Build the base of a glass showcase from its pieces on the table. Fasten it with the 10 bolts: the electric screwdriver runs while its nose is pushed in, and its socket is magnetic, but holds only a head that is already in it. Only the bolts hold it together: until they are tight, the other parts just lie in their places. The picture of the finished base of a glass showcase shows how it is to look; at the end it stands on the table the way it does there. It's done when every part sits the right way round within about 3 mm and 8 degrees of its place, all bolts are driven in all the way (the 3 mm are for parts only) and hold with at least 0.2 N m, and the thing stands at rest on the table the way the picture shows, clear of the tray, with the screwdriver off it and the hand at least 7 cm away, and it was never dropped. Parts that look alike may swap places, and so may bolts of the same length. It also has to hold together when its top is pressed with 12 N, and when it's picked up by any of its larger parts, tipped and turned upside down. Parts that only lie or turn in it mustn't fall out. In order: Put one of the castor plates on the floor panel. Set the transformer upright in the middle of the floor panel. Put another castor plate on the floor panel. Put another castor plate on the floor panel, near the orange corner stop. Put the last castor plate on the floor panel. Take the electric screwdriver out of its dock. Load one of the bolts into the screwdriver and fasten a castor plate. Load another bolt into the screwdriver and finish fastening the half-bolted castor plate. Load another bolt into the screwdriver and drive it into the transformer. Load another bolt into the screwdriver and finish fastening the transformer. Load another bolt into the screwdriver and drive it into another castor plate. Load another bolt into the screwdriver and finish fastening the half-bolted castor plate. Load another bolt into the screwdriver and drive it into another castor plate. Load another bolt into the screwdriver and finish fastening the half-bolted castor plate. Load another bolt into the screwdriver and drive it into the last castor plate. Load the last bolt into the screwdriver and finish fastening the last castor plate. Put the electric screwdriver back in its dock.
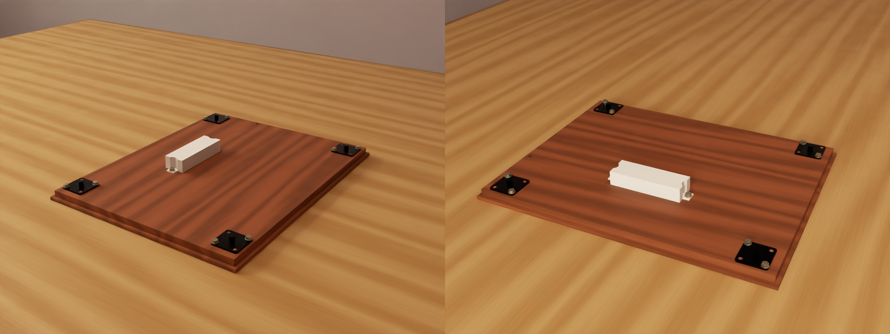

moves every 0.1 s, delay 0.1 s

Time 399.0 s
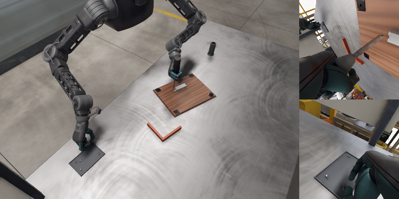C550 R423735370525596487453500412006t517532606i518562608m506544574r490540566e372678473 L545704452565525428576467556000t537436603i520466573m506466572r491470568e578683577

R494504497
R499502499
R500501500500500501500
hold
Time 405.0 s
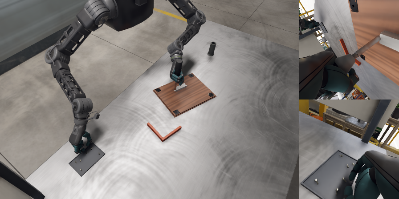C550 R420738368522597486446500416006t517532606i518562608m506544574r490540566e374680472 L547709453564525427577469556000t537436603i519466573m506466572r491470568e577684580

hold
hold
L501500502
L502496502
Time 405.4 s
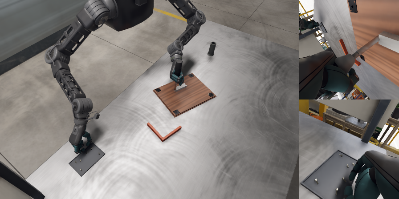C550 R419738368522597486446500416006t517532606i518562608m506544574r490540566e374680472 L547710453564525427577469556000t537436602i520466572m506466572r491470568e577685580

L502496502
hold
L501500501
L501502501
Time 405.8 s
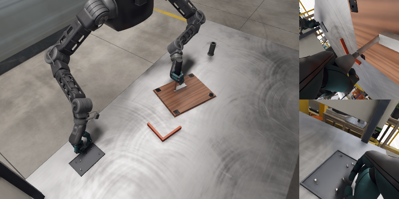C550 R419738368522597486446500416006t517532606i518562608m506544574r490540566e374680472 L547709454564524427576469557000t537435602i520466572m506466572r491470568e577685581

L501502501
L501501501
hold
hold
hold
Lm500490481
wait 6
Lr500488480
hold
L501500501
hold
L500499500
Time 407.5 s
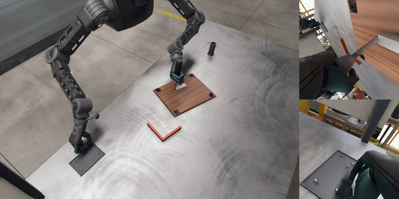C550 R419738368522597486446500416006t517532606i518562608m506544574r490540566e374680472 L547709454564524427576470557000t537435602i520466573m505466572r491470568e577685581

L501499500i502491483r499488480
L502499500
L502500500
hold
hold
hold
Lm501490481
hold
L501501501
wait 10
L501500501
L501499501
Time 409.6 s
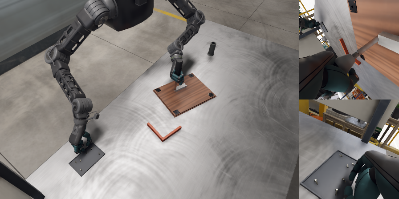C550 R419738368522597486446500416006t517532606i518562608m506544574r490540566e374680472 L547709454564524427576470557000t537435602i520466573m506466572r491470568e577685581

hold
L500499500
hold
L501500501
L501501501
L500501501
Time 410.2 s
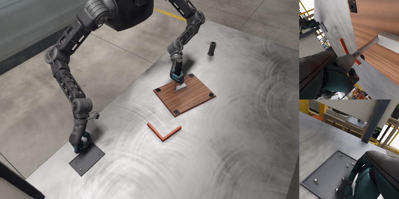C550 R419738368522597486446500416006t517532606i518562608m506544574r490540566e374680472 L547709454564524427576470557000t537435602i520466573m506466572r491470568e577685581

hold
Li501491482
hold
Lr499488480
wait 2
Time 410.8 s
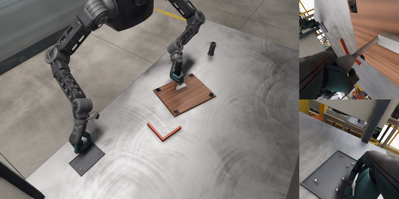C550 R419738368522597486446500416006t517532606i518562608m506544574r490540566e374680472 L547709454564524427576470557000t537435602i519466573m506466572r491470568e577685581

Lm500490482
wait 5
Li502491482
L500501500
L501499498
L501497496
hold
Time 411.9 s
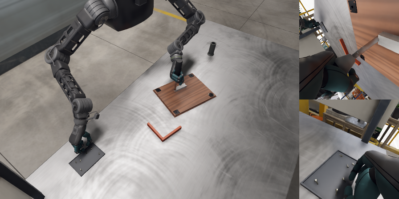C550 R419738368522597486446500416006t517532606i518562608m506544574r490540566e374680472 L547709453564525427576469557000t537435602i519466572m505466572r491470568e577685581

L501498498
L502500498
L502501498m501490481
L502502499
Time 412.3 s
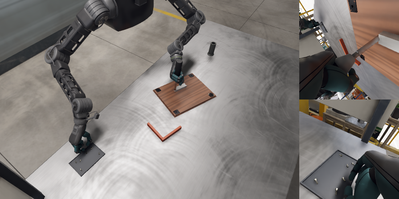C550 R419738368522597486446500416006t517532606i518562608m506544574r490540566e374680472 L547709453564525427576469557000t537435602i519466572m505466572r491470568e577685580

L502501499
L502501499
hold
hold
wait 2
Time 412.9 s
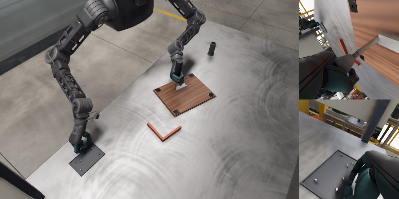C550 R419738368522597486446500416006t517532606i518562608m506544574r490540566e374680472 L547710453564526427577469556000t537435602i520466572m506466572r491470568e577684580

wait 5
Li502491483
hold
L502500499
L502497497
L502495496
L502496496
hold
L502499497
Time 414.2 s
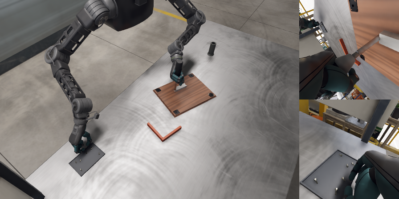C550 R419738368522597486446500416006t517532606i518562608m506544574r490540566e374680472 L547709452564526427577469556000t537435602i520466572m506466572r491470568e577684579

L502501497
hold
hold
hold
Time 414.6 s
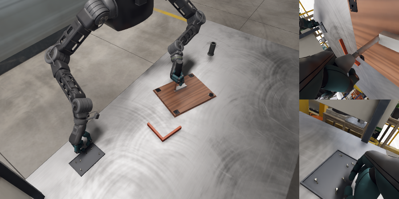C550 R419738368522597486446500416006t517532606i518562608m506544574r490540566e374680472 L547710452564526427577469556000t537435602i520466572m506466572r491470568e577684579

hold
hold
hold
hold
Lm500491481
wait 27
Lm501491481
hold
Lr500488480
hold
hold
hold
hold
Lr499488480
hold
hold
hold
hold
hold
hold
hold
hold
hold
hold
Li501491482
hold
hold
hold
hold
hold
Lm500491480
hold
hold
hold
hold
hold
Lr499488480
Li502491483
hold
hold
hold
hold
hold
hold
hold
hold
hold
hold
hold
hold
hold
hold
Lm501491481
hold
hold
hold
hold
hold
hold
hold
hold
hold
hold
hold
hold
hold
L501499499
L500499499
